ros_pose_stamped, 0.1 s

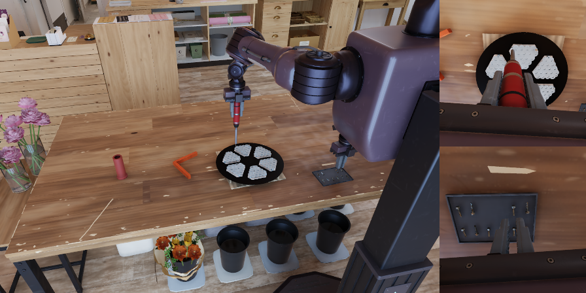R 395 -150 810, 1 0 -100, 15 -99 0, 9. L 635 261 985, 0 0 -100, 0 -100 0, 29. Base. Camera -520 563 1644, 80 -16 -58, -20 -98 -1
right_pose: {position: {x: 0.3947, y: -0.1505, z: 0.8099}, orientation: {x: 0.997, y: 0.073, z: 0.003, w: 0.001}}
right_gripper: {position: 0.0094}
left_pose: {position: {x: 0.6349, y: 0.2612, z: 0.9848}, orientation: {x: 1.000, y: -0.002, z: 0.000, w: 0.001}}
left_gripper: {position: 0.0295}
base: {forward: 0.0000, left: 0.0000, turn_left: 0.000}

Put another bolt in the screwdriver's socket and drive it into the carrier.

right_pose: {position: {x: 0.3943, y: -0.1503, z: 0.8098}, orientation: {x: 0.997, y: 0.075, z: 0.003, w: 0.000}}
right_gripper: {position: 0.0097}
left_pose: {position: {x: 0.6349, y: 0.2608, z: 0.9860}, orientation: {x: 1.000, y: -0.002, z: 0.000, w: 0.000}}
left_gripper: {position: 0.0003}
